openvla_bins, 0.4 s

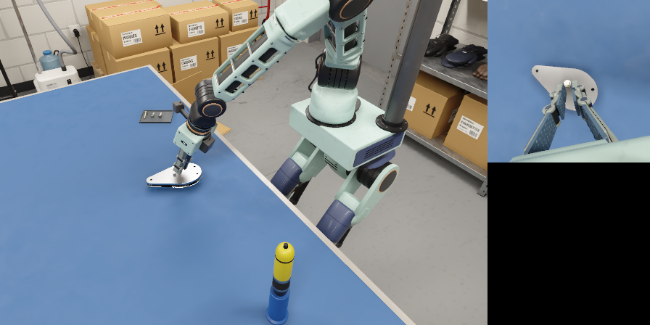R -176 8 1057, -36 54 76, 51 -56 65, 14. Camera 752, 1 -77 -64

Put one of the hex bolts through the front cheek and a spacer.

133 132 128 144 111 149 15
